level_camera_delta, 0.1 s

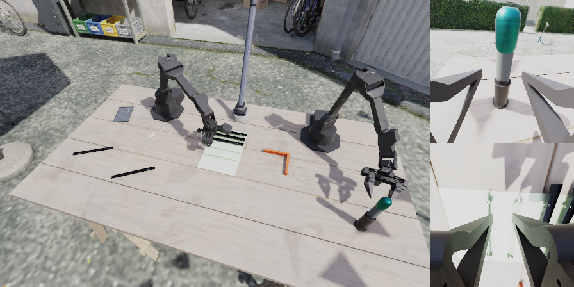R -55 861 799, 0 100 -1, 19 1 98, 27. L 594 779 425, -46 25 -85, -88 -1 48, 55. Camera 1683, -2 73 68, 100 3 0

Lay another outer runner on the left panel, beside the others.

R466501468500495500500 L500500500500500500500
